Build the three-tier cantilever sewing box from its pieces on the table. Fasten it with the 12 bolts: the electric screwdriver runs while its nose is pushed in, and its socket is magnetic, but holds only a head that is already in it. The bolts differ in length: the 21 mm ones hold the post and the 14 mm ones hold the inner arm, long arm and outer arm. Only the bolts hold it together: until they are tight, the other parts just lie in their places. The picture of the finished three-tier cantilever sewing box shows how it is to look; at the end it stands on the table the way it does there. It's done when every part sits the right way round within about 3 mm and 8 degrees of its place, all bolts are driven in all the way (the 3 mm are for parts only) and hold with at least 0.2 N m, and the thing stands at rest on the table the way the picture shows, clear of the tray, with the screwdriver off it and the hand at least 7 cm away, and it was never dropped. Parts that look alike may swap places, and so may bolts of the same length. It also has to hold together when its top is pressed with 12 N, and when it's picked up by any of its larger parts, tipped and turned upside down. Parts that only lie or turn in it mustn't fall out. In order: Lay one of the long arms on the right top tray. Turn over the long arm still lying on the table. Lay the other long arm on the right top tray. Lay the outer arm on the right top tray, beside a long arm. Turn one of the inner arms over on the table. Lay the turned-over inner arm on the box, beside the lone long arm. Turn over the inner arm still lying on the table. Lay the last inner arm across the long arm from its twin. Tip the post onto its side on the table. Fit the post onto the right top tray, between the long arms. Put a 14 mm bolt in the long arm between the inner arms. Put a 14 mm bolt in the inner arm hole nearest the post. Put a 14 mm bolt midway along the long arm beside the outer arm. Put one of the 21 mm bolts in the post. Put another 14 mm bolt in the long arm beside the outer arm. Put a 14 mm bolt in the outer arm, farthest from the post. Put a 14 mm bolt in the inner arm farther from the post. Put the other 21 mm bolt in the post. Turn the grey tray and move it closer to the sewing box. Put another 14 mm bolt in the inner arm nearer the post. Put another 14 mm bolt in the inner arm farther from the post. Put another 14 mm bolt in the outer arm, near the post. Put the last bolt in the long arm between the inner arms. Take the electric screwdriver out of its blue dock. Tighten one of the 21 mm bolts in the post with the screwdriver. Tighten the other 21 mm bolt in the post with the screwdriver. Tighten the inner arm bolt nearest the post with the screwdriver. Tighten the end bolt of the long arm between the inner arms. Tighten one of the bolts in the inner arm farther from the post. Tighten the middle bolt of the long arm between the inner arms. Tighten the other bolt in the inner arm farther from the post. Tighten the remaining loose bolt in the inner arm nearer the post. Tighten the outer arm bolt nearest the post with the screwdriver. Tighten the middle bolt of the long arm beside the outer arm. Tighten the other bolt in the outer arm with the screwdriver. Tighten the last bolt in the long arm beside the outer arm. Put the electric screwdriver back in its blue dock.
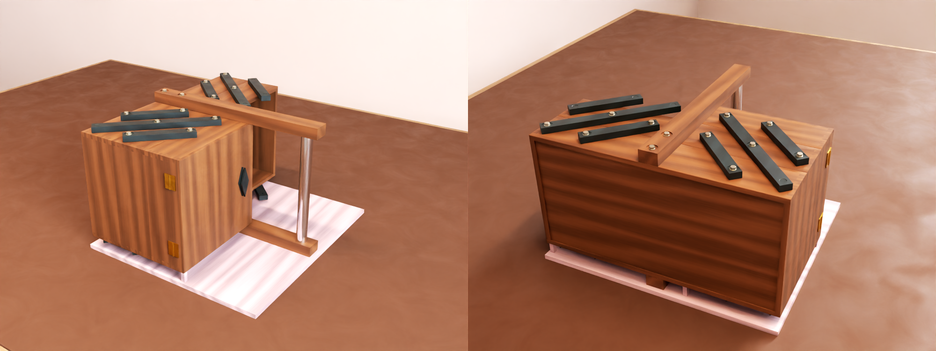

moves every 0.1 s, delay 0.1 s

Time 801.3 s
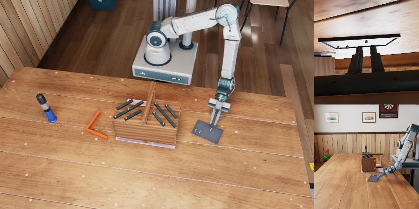C553 R573788434469557424593500462013e582675516

R497509493500501500500
R499507498
R500504500
hold
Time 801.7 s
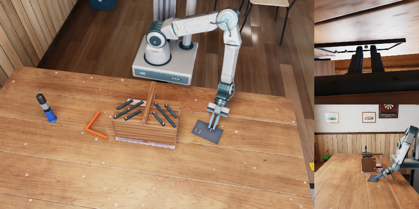C553 R571791430467557425592500460013e583678513

hold
R500501500501500500487
hold
hold
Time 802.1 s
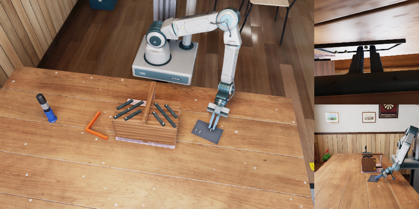C553 R571791430467557425592500460006e583678513

R499501500500500500500
hold
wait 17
R499498500
R498489500501500500500
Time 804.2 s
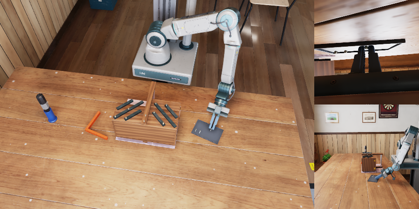C553 R571791430467557425592500460006e583678513

R495477500503502498500
R487467499510507494500
R479463498517511491500
R473462496521513488500
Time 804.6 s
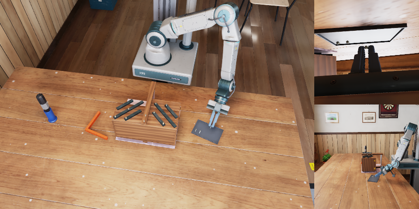C553 R569784430467562429590500457006e577668510

R472463497521513486500
R471463497521514484500
R470463497521514483500
R470464496520514482500
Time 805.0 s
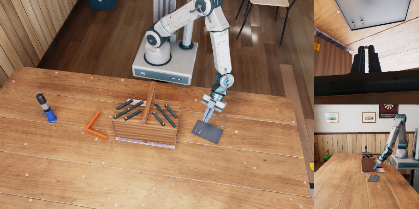C553 R558769429469584456581499441006e548647497

R470465496519513482500
R470466495518513481500
R469466494517514480500
R468467494516514479500
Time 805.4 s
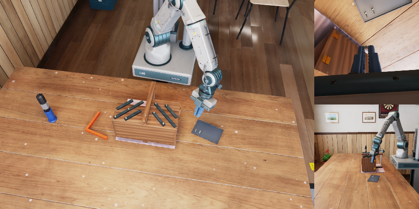C553 R547755428486598485568498427006e521637492

R468468494515514478500
R467469493513514478500
R467474492512513478500
R468482491510511479500
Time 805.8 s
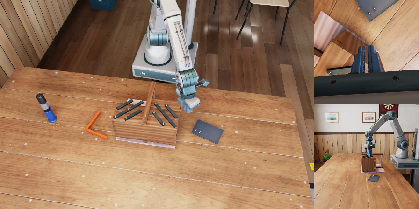C553 R534742425514599505552497414006e503635492

R471492491508510482500e476507490
R478505493505507488500
R486514496503504493500
R493517498
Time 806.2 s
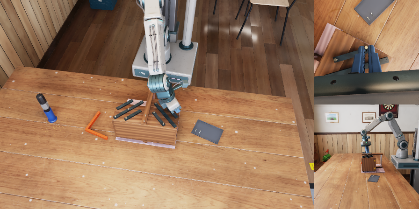C553 R523738422539591513538496408006e493637489

R496513499
hold
hold
hold
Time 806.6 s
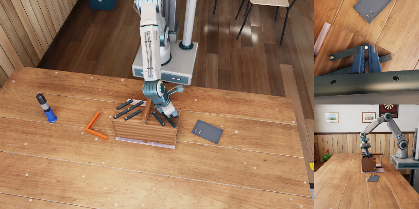C553 R521743421541590513537496407006e491639485

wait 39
R500502500
R500505500501500499500
R500507501
R500507500
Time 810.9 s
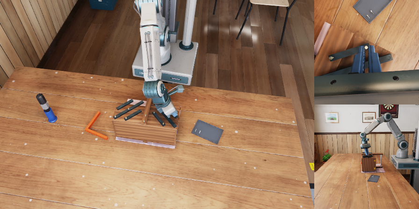C553 R521744422541590513537497407006e491640485

R500505501
R500504500
R500502500
R500501500
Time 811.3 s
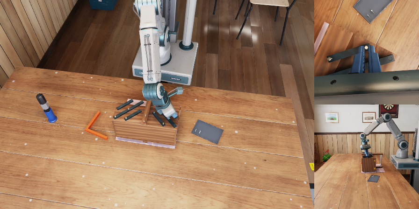C553 R521746422542590514537497407006e491641484

hold
R500501501
hold
R500501500
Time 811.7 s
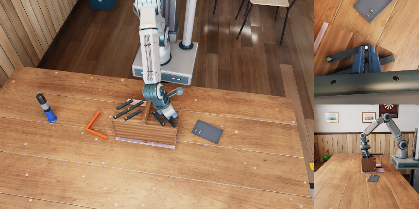C553 R521747422542590514537497407006e491641483

hold
R500501500
hold
R500502500
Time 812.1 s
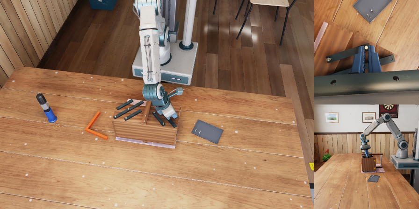C553 R521747422542590514537497407006e491641483

hold
hold
hold
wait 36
R500500500500500500514
